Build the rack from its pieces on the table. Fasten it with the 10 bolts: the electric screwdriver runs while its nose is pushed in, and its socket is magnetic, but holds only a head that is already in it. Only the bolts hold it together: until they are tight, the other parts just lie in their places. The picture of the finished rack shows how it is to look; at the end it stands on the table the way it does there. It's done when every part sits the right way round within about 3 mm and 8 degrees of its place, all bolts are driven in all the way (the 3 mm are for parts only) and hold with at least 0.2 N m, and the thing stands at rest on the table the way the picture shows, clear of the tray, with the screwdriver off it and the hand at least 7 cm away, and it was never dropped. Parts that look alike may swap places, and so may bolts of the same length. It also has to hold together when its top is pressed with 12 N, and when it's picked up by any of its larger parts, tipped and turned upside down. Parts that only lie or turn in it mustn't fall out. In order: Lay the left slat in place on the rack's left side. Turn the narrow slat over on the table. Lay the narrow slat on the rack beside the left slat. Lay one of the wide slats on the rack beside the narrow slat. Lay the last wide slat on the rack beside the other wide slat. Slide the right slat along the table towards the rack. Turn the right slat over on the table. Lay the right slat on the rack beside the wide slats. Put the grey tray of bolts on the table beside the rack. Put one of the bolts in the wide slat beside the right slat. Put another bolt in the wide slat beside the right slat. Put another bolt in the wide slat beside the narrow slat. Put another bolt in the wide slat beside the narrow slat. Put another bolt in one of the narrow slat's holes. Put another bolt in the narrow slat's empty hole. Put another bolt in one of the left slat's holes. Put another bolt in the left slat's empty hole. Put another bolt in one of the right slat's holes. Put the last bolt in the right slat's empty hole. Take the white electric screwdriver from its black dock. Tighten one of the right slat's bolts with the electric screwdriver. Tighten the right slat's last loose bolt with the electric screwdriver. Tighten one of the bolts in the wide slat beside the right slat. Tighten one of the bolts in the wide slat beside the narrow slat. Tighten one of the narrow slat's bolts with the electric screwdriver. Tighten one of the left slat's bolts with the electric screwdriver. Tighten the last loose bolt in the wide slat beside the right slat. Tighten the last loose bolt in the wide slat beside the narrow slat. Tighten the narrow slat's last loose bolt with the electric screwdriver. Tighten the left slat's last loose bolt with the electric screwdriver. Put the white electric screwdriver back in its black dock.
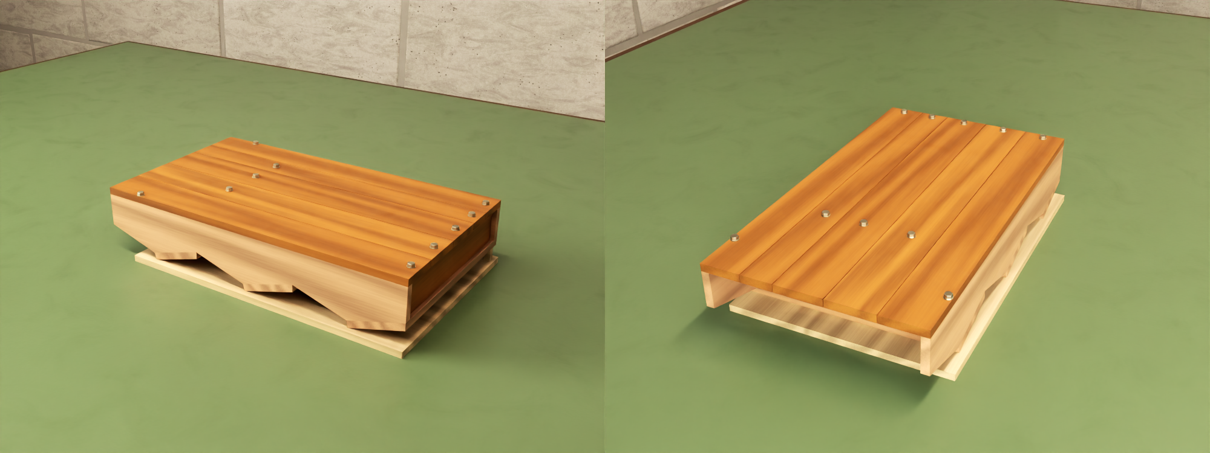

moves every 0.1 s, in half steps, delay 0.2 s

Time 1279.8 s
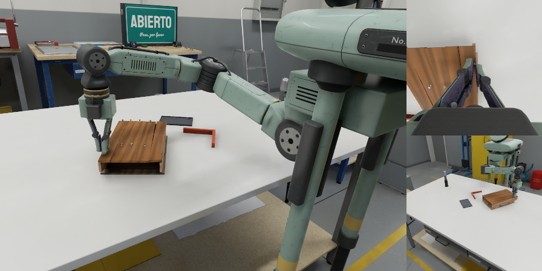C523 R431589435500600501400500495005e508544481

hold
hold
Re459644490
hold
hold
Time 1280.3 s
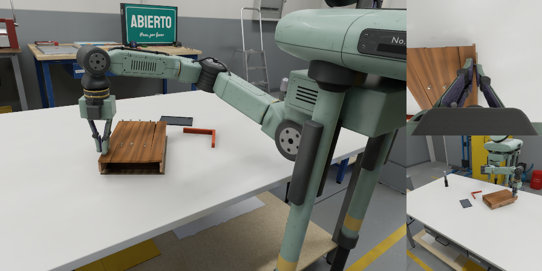C523 R431589435499600502400499494005e506550480

hold
hold
hold
hold
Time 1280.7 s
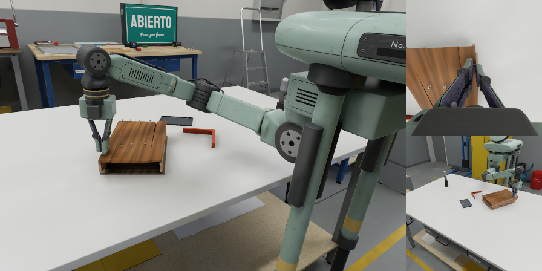C523 R432590435500600501400500495005e503562479

hold
hold
hold
hold
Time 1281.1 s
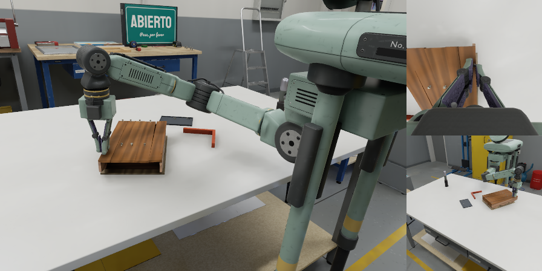C523 R431590435500600501400500495005e503562479

hold
hold
hold
hold
hold
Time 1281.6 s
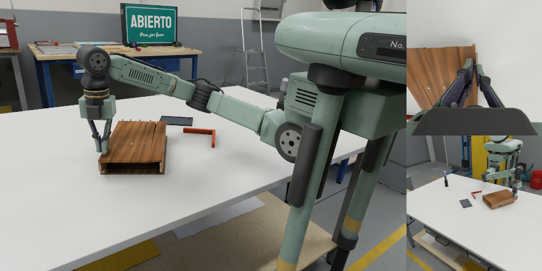C523 R431590435500600501400500495005e503562479

hold
hold
hold
hold
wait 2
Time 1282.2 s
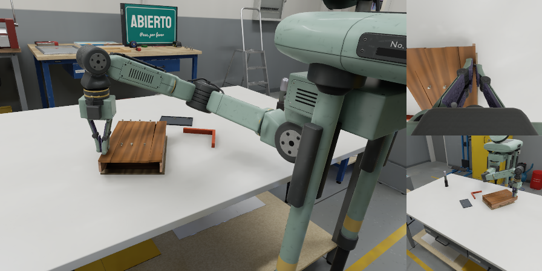C523 R431590435500600501400500495005e503562479

hold
hold
hold
hold
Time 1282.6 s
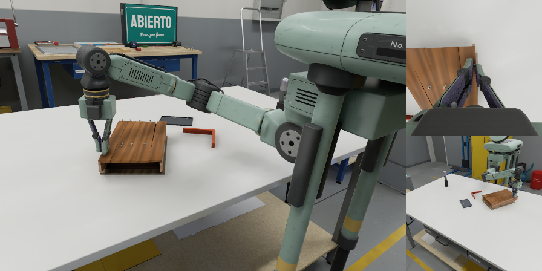C523 R431590435500600501400500495005e503562479

hold
hold
hold
hold
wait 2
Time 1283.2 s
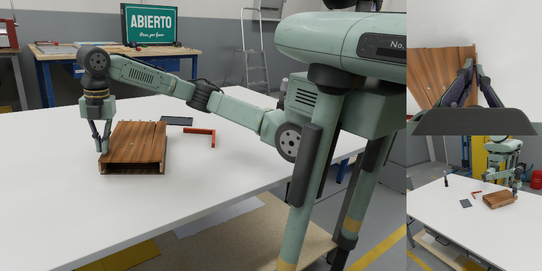C523 R431590435500600501400500495005e503562479

hold
hold
hold
hold
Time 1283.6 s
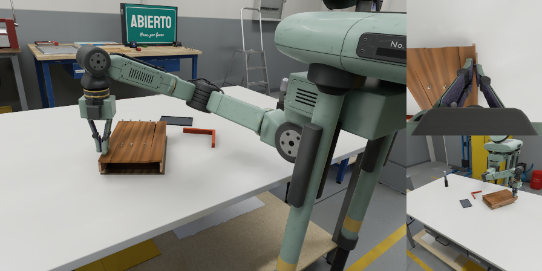C523 R431590435500600501400500495005e503562479

hold
hold
hold
hold
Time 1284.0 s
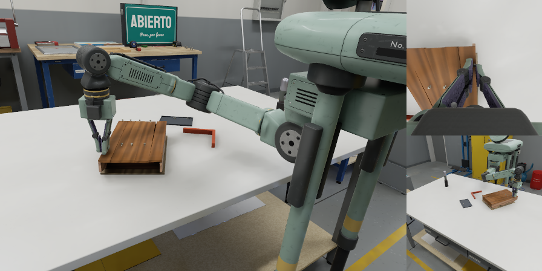C523 R431590435500600501400500495005e503562479

hold
hold
hold
hold
hold
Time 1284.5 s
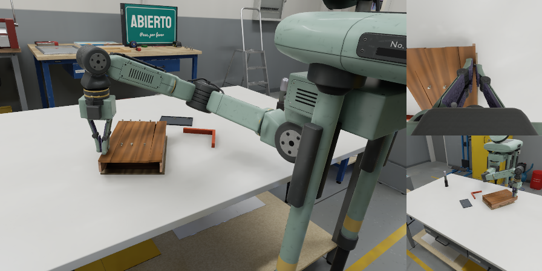C523 R431590435500600501400500495005e503562479

hold
hold
hold
hold
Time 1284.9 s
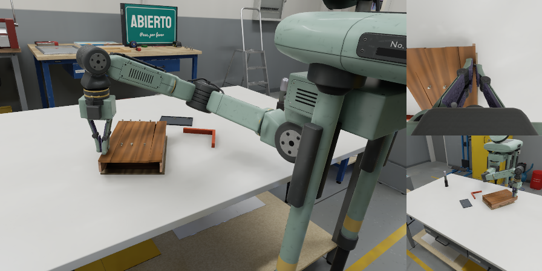C523 R431590435500600501400500495005e503562479

hold
hold
hold
hold
